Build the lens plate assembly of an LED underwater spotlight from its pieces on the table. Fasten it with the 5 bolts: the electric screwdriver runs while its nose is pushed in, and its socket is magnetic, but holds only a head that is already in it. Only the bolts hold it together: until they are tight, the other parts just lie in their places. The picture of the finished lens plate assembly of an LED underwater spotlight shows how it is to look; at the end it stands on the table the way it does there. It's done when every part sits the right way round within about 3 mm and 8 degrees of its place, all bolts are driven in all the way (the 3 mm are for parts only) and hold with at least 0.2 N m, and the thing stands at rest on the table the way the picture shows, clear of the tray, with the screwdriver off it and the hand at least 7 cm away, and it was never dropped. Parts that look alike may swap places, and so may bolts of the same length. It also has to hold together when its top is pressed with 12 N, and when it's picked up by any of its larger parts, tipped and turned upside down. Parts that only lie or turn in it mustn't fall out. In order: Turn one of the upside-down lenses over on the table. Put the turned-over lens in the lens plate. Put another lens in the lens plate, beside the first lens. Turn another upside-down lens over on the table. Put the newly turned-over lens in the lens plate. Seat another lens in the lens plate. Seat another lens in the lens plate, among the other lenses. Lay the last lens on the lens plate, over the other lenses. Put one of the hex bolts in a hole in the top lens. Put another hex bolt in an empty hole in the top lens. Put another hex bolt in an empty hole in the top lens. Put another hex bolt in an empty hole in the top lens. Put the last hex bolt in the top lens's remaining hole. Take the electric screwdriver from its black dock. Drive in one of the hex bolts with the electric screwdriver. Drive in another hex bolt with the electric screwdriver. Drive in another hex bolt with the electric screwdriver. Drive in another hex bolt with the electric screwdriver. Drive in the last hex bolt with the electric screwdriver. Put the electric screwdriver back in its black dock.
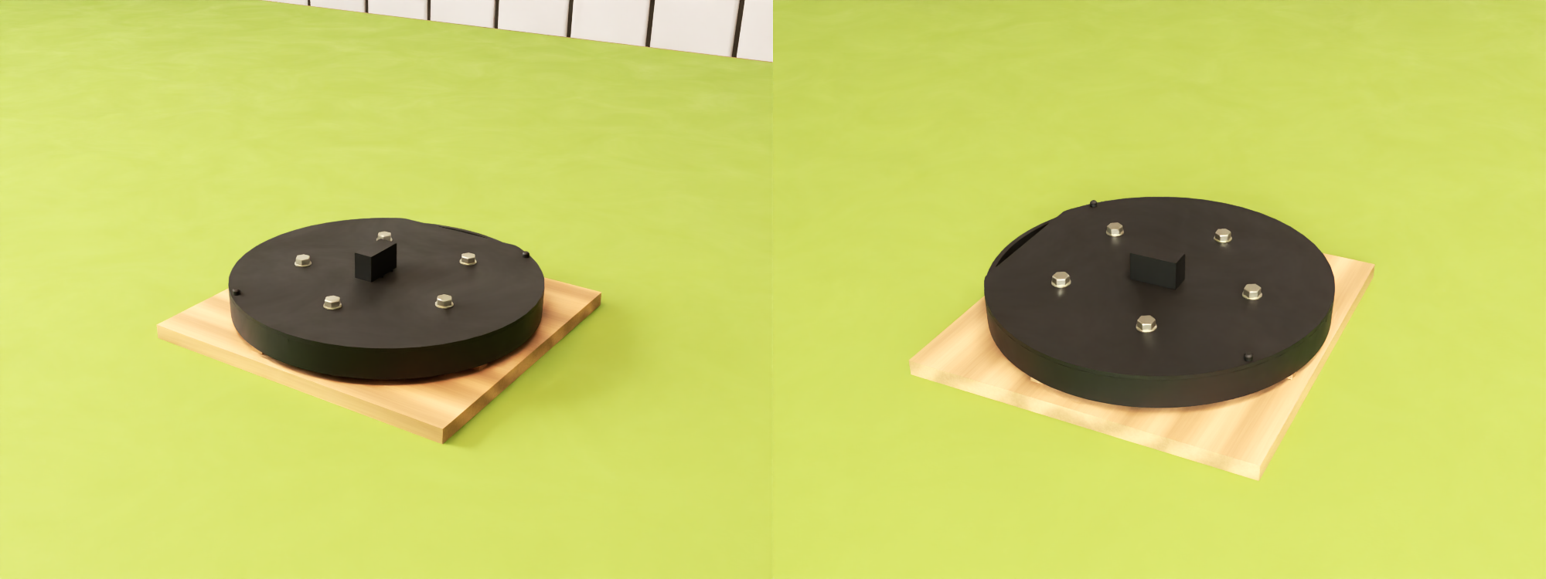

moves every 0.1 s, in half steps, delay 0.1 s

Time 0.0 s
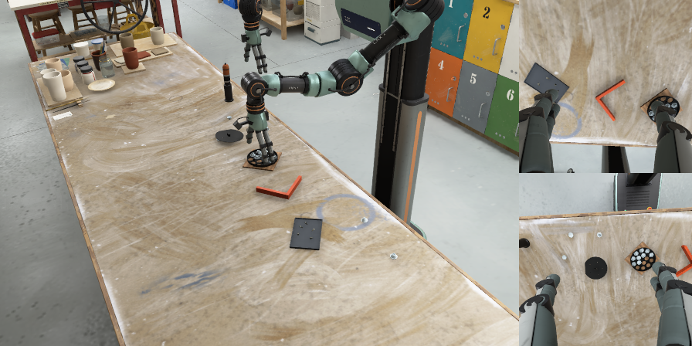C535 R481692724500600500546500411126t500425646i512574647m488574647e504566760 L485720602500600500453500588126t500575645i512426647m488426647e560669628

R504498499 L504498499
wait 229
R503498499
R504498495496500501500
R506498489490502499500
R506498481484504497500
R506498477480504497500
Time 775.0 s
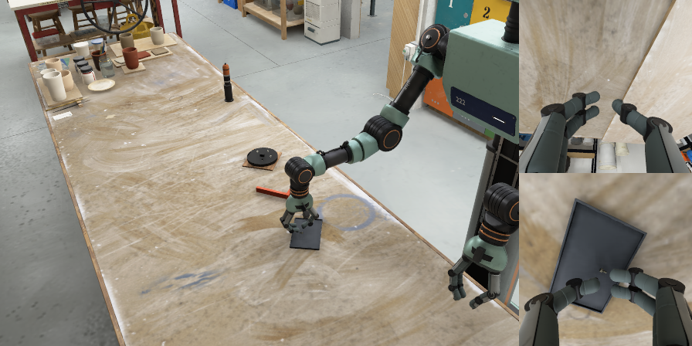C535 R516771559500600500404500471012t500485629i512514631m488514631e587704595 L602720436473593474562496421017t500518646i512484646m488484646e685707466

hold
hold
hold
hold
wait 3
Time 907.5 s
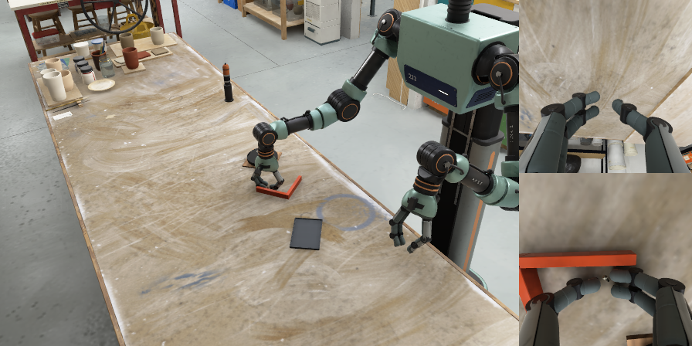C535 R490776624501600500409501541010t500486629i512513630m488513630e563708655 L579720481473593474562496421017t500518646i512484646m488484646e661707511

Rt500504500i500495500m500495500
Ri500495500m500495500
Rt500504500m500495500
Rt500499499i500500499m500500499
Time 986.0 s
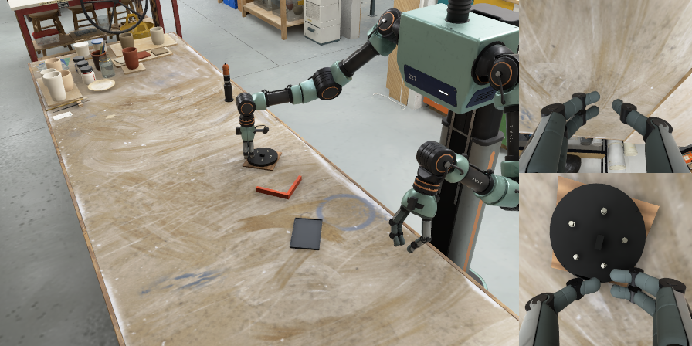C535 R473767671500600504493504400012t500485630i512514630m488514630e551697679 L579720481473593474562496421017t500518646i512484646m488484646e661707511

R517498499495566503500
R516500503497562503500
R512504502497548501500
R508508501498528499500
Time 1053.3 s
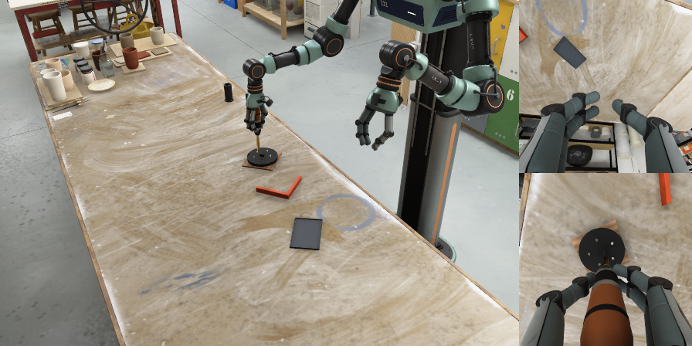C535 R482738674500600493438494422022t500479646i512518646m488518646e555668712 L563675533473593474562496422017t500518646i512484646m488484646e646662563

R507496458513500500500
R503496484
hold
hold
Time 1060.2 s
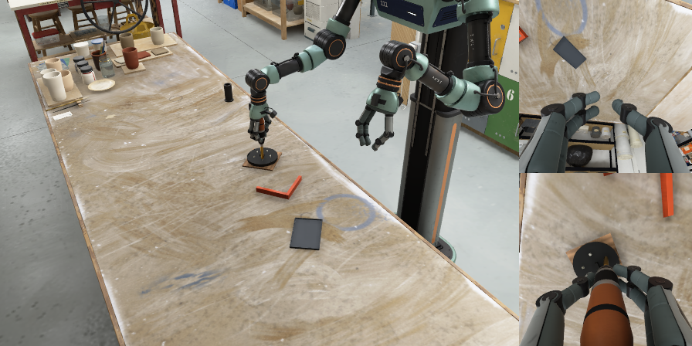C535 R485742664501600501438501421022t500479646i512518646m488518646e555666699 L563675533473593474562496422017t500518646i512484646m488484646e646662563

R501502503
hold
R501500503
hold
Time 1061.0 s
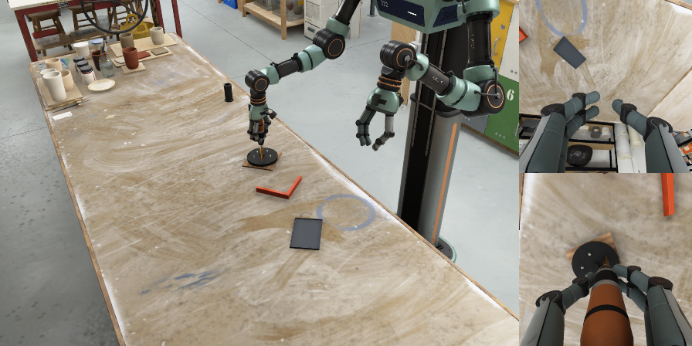C535 R485743664501600501438501421022t500479646i512518646m488518646e554665699 L563675533473593474562496422017t500518646i512484646m488484646e646662563

hold
R501506503
R502508501
R502508501
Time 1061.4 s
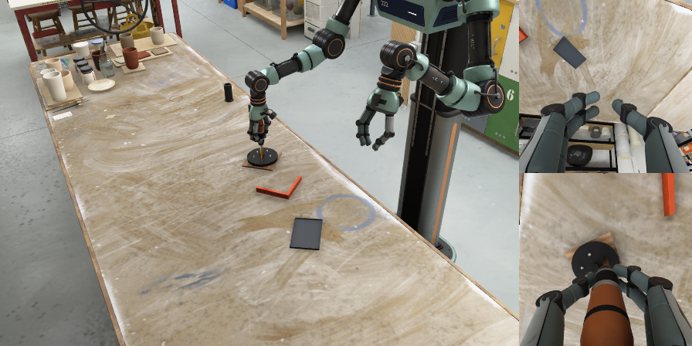C535 R485743664501600501438501421022t500479646i512518646m488518646e554665698 L563675533473593474562496422017t500518646i512484646m488484646e646662563

R502510501
hold
R503510503
hold
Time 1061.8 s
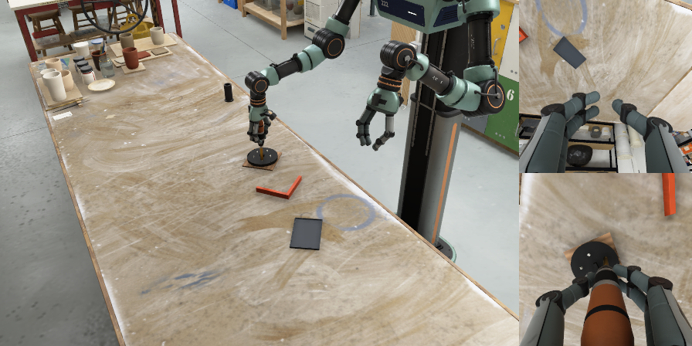C535 R485744664501600501438501421022t500479646i512518646m488518646e553665698 L563675533473593474562496422017t500518646i512484646m488484646e645662563

hold
hold
hold
R501508503
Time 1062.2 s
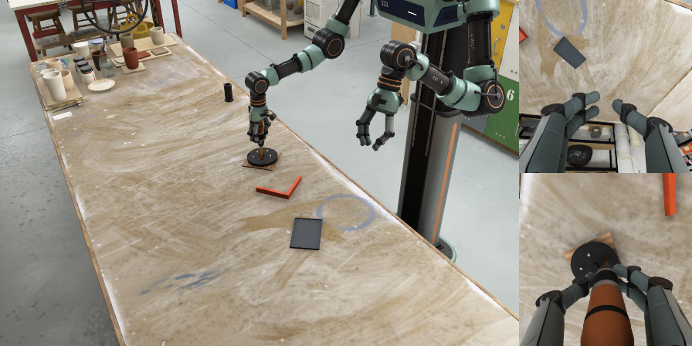C535 R485744664501600501438501421022t500479646i512518646m488518646e553665698 L563675533473593474562496422017t500518646i512484646m488484646e645662563

hold
hold
hold
hold
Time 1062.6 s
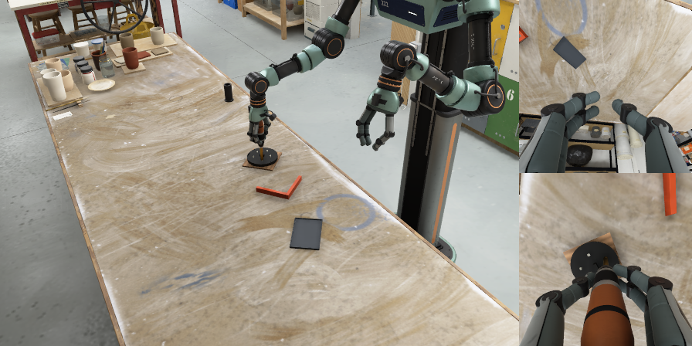C535 R485745664501600501438501421022t500479646i512518646m488518646e553665698 L563675533473593474562496422017t500518646i512484646m488484646e645662563

R501508503
hold
hold
hold
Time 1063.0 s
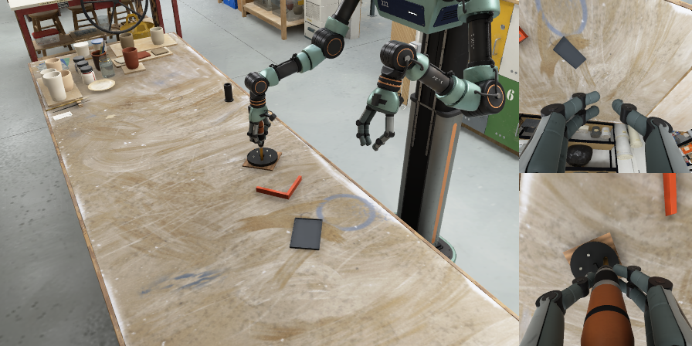C535 R485745664501600501438501421022t500479646i512518646m488518646e553665698 L563675533473593474562496422017t500518646i512484646m488484646e645662563

R503508503
hold
hold
hold
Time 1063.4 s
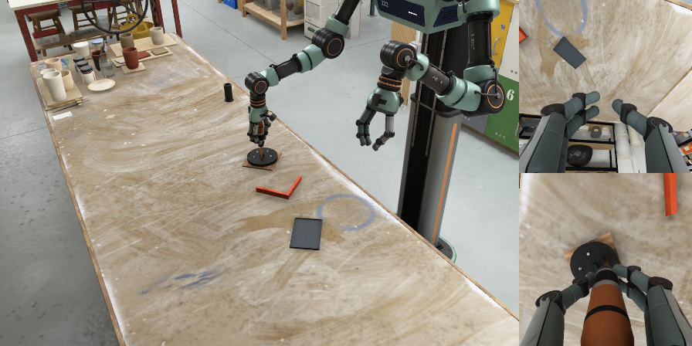C535 R485745664501600501438501421022t500479646i512518646m488518646e553665698 L563675533473593474562496422017t500518646i512484646m488484646e645662563

R503508503
hold
hold
hold
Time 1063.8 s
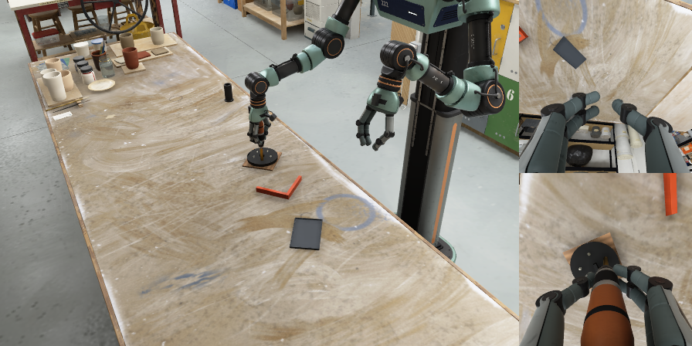C535 R485745664501600501438501421022t500479646i512518646m488518646e553665698 L563675533473593474562496422017t500518646i512484646m488484646e645662563

hold
hold
hold
hold
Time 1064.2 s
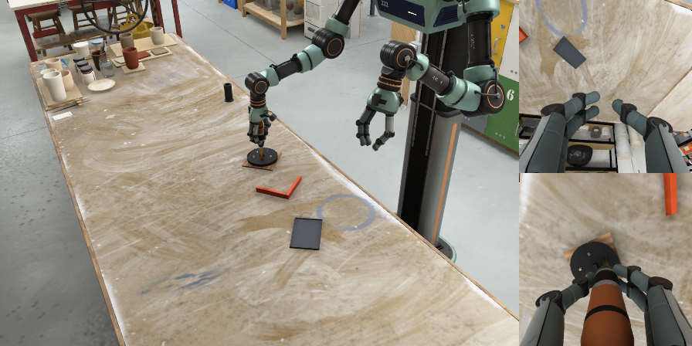C535 R485745664501600501438501421022t500479646i512518646m488518646e553665698 L563675533473593474562496422017t500518646i512484646m488484646e645662563

hold
hold
hold
hold
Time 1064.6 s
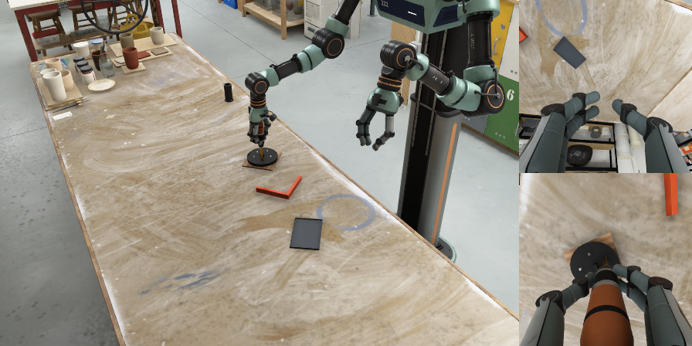C535 R485745664501600501439501421022t500479646i512518646m488518646e553665698 L563675533473593474562496422017t500518646i512484646m488484646e645662563

hold
hold
hold
hold
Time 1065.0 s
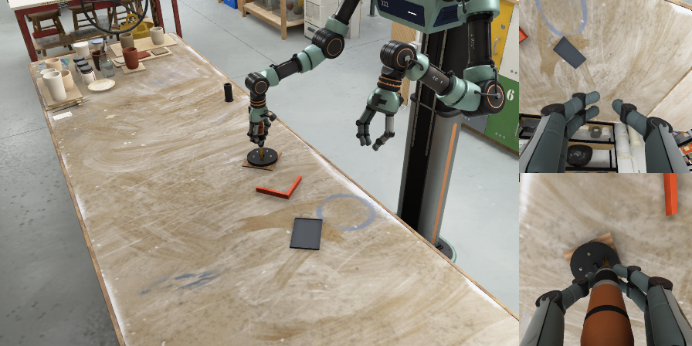C535 R485745664501600501438501421022t500479646i512518646m488518646e553665698 L563675533473593474562496422017t500518646i512484646m488484646e645662563

hold
hold
hold
R503504503497502503500
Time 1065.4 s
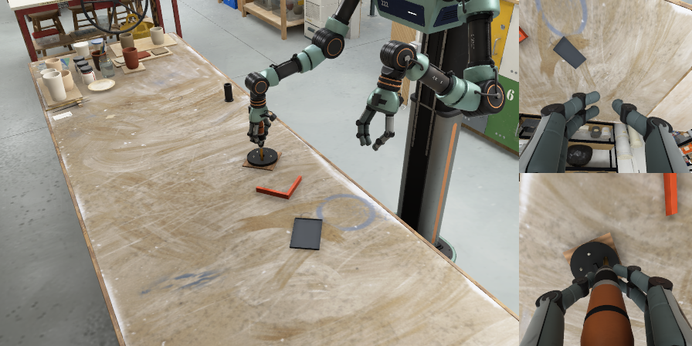C535 R485745664501600501438501421022t500479646i512518646m488518646e553665698 L563675533473593474562496422017t500518646i512484646m488484646e645662563

R508498507496502507500
R514494509494500513500
R522496511489500520500
R527502513487500525500
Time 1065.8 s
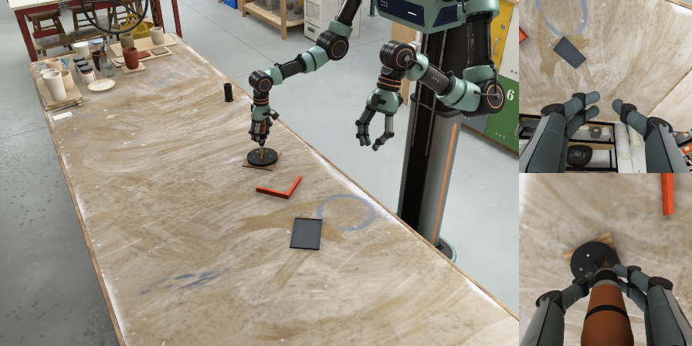C535 R486744665495600498438495422022t500479646i512518646m488518646e558668701 L563675533473593474562496422017t500518646i512484646m488484646e645662563

R530502516486500529500
R530504516486500529500
R530506516486500529500
R527508513487500527500
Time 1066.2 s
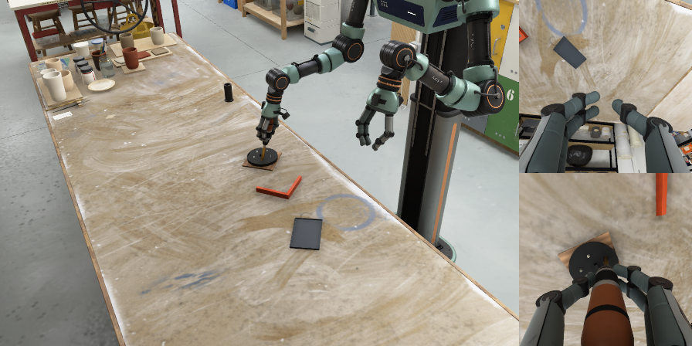C535 R492745668476596488440476423022t500479646i512518646m488519646e574674709 L563675533473593474562496422017t500518646i512484646m488484646e646662563

R523506512489500522500
R516502509491500514500
R507498504496500507500
R502494501t500527488
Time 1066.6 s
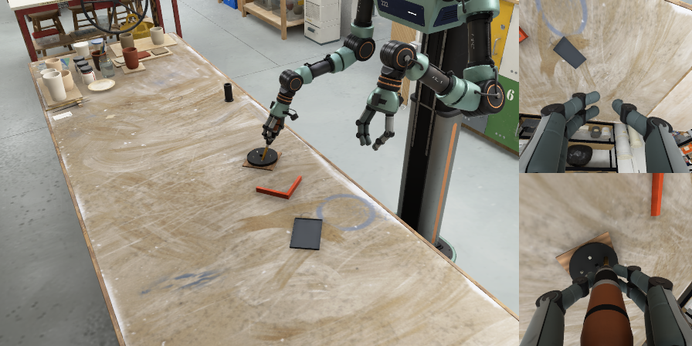C535 R495746670463591482445462426022t500479646i512518646m488518646e586676715 L563675533473593474562496422017t500518646i512484646m488484646e645662563

R500492500
R502492501
hold
hold
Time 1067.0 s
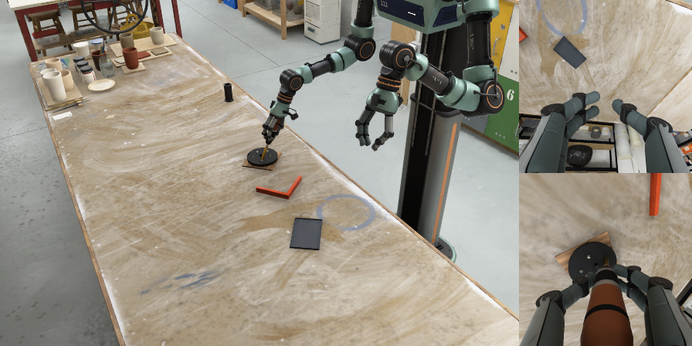C535 R495745669463591481445462426022t500479646i512518646m488519646e586676716 L563675533473593474562496422017t500518646i512484646m488484646e645662563

hold
hold
hold
hold
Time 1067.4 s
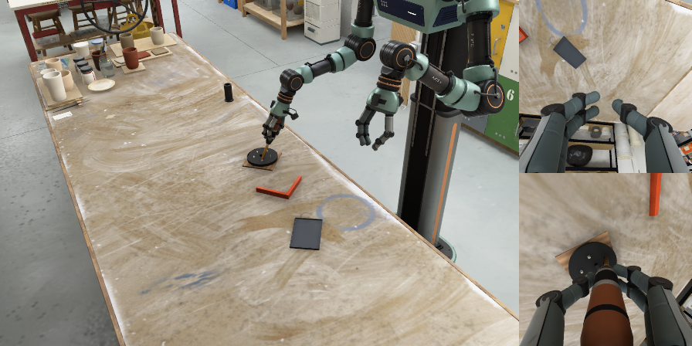C535 R495745669463591481445462426022t500479646i512518646m488519646e587676716 L563675533473593474562496422017t500518646i512484646m488484646e645662563

hold
hold
hold
hold
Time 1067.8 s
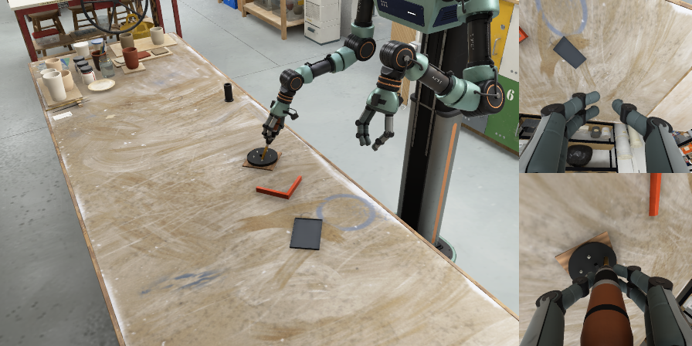C535 R495745669463591481445462426022t500479646i512518646m488519646e587676716 L563675533473593474562496422017t500518646i512484646m488484646e645662563

hold
hold
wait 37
R499496502
R498494499501500498500
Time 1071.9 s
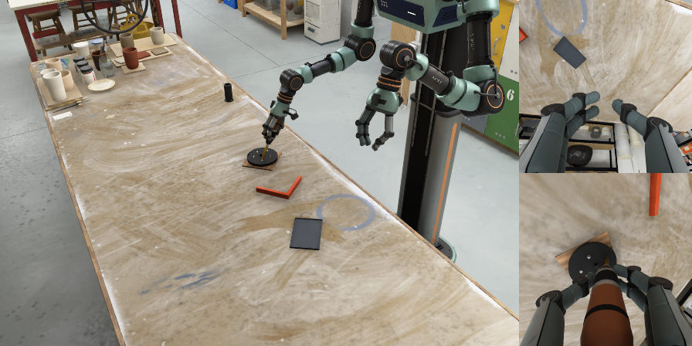C535 R495745669463591481445462426022t500479646i512518646m488519646e587676716 L563675533473593474562496422017t500518646i512484646m488484646e645662563

R494490498504500495500
R491486497506500489500
R489484496507500485500
R487480496508500484500
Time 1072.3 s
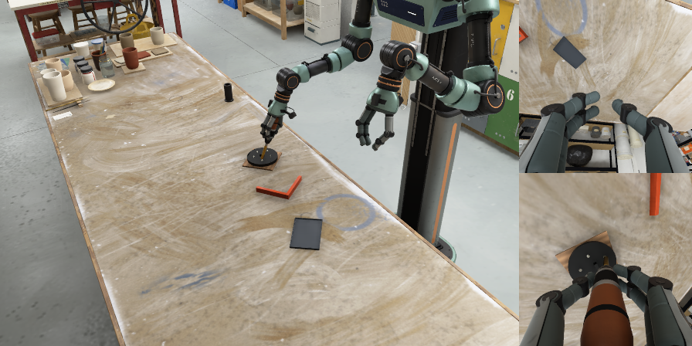C535 R494744669468593484443467425022t500479646i512518646m488519646e584676714 L563675533473593474562496422017t500518646i512484646m488484646e645662563

R485480493508500484500
R485478495508500484500
R487480506510500482500
R489480528511500478500
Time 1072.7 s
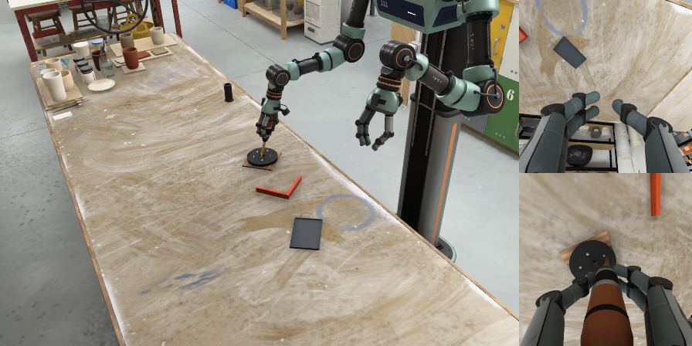C535 R491741667479597489440479423022t500479646i512518646m488519646e575674710 L563675533473593474562496422017t500518646i512484646m488484646e645662563

R488482549512500477500
R488488568512500477500
R493494567509500478500
R495496547507500485500
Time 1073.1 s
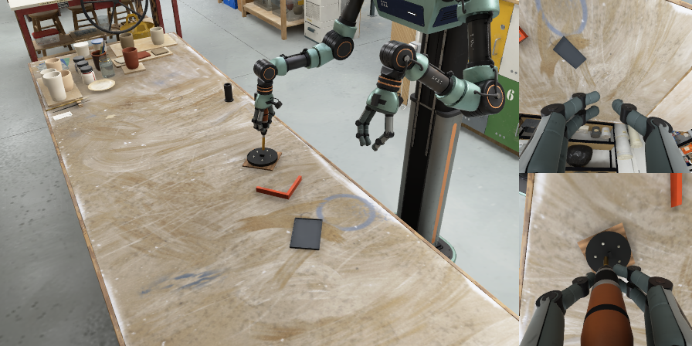C535 R488738678495600498438495422022t500479646i512518646m488519646e565672712 L563675533473593474562496422017t500518646i512484646m488484646e646662563

R498498527505500491500
hold
hold
hold
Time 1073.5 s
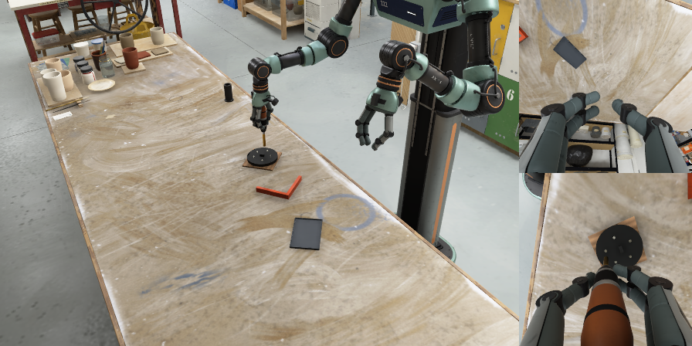C535 R488739683501600501438501422022t500479646i512518646m488519646e560670714 L563675533473593474562496422017t500518646i512484646m488484646e646662563

hold
hold
hold
hold
hold
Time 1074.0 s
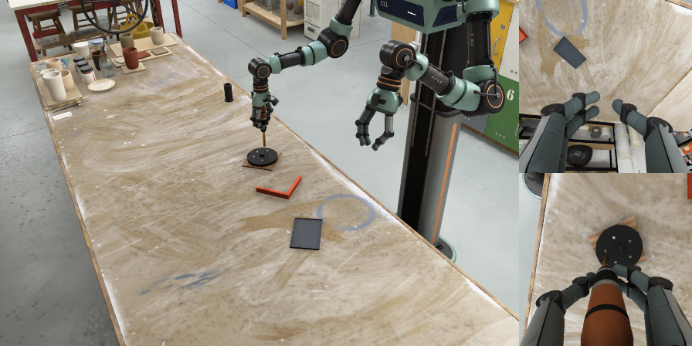C535 R488739683501600501437501422022t500479646i512518646m488519646e560670714 L563675533473593474562496422017t500518646i512484646m488484646e646662563

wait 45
R504498499
R510500495499500502500
R515500492
R518502491
R515504492
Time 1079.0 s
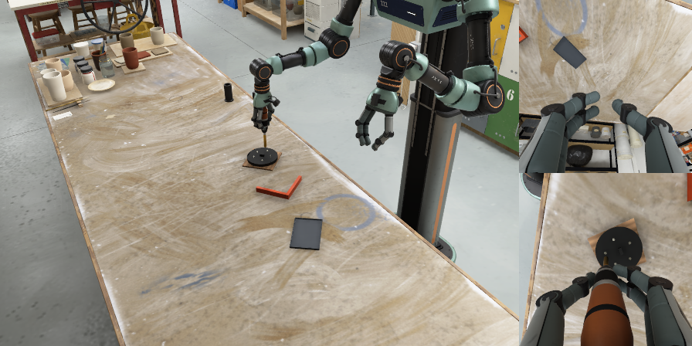C535 R489739682500600500437500422022t500479646i512518646m488519646e562671714 L563675533473593474562496422017t500518646i512484646m488484646e646662563

R508506496
R504506501
R501506503
R501506503
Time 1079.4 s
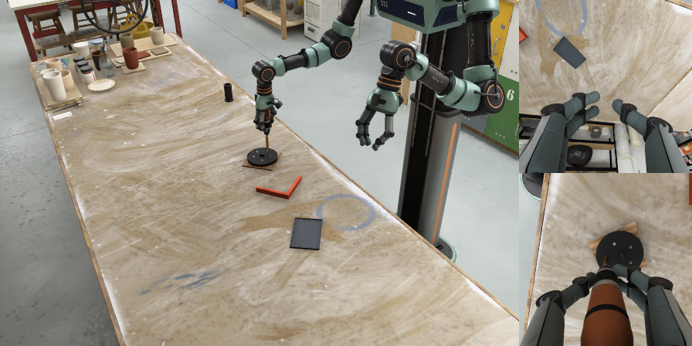C535 R491741680500600501437500422022t500479646i512518646m488519646e563671713 L563675533473593474562496422017t500518646i512484646m488484646e646662563

R502504501
R502502501
R502500501
hold
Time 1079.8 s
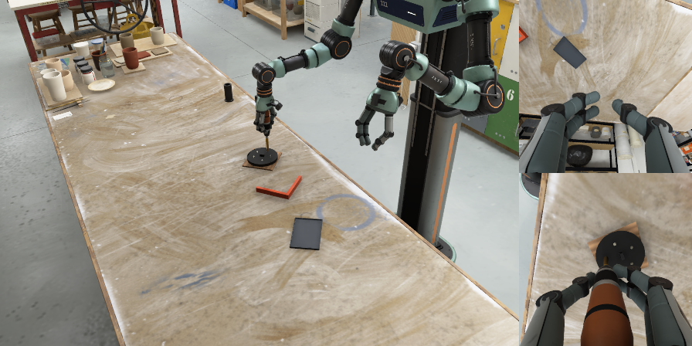C535 R491743681500600501437500422022t500479646i512518646m488519646e563671713 L563675533473593474562496422017t500518646i512484646m488484646e646662563

hold
hold
R500498500
R502500501i500482493
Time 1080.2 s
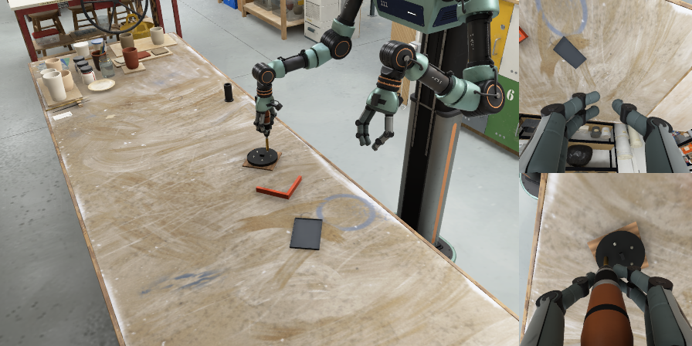C535 R491743681500600501437500422022t500479646i512518646m488519646e563671713 L563675533473593474562496422017t500518646i512484646m488484646e646662563

R502500501
R504500501
R502500501
R503502503
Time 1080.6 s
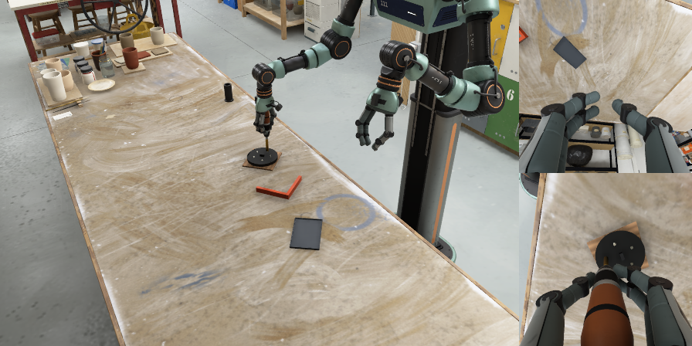C535 R491743680500600501437500422022t500479646i512518646m488519646e563671712 L563675533473593474562496422017t500518646i512484646m488484646e646662563

R501506503
R501508503
hold
R502508501
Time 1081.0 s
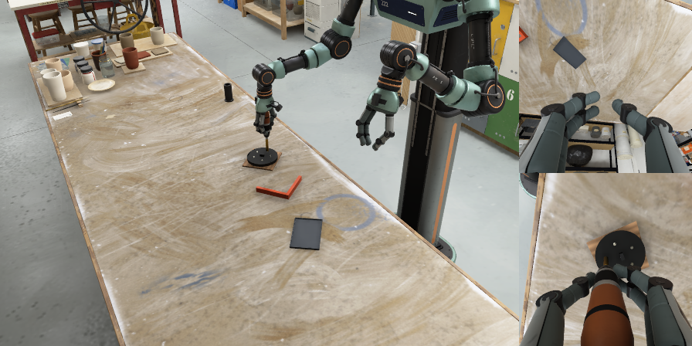C535 R491744680500600501437500422022t500480646i512518646m488519646e562671712 L563675533473593474562496422017t500518646i512484646m488484646e646662563

hold
hold
R503506503
hold
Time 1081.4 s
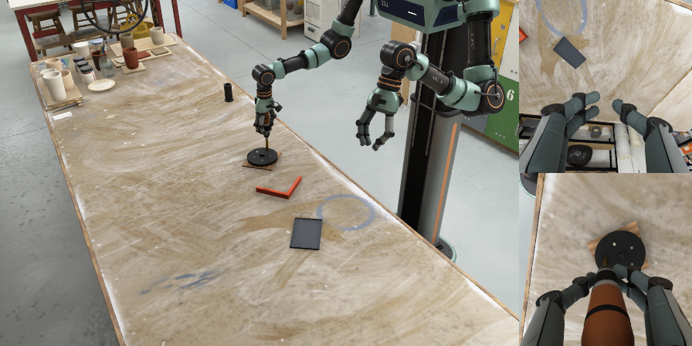C535 R491744680500600501438501422022t500479646i512518646m488519646e562671712 L563675533473593474562496422017t500518646i512484646m488484646e645662563

hold
hold
R503508503
hold
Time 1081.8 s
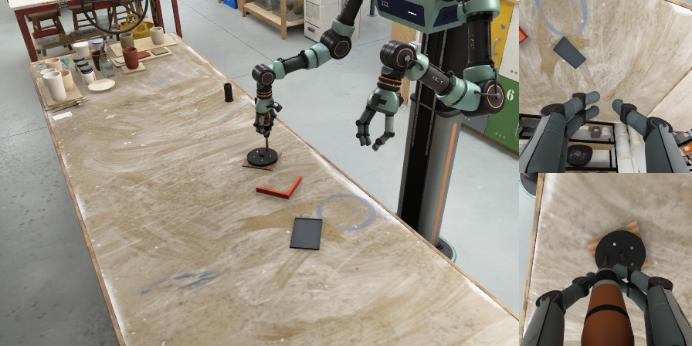C535 R491744680500600501438501422022t500479646i512518646m488519646e562671712 L563675533473593474562496422017t500518646i512484646m488484646e645662563

hold
hold
hold
hold
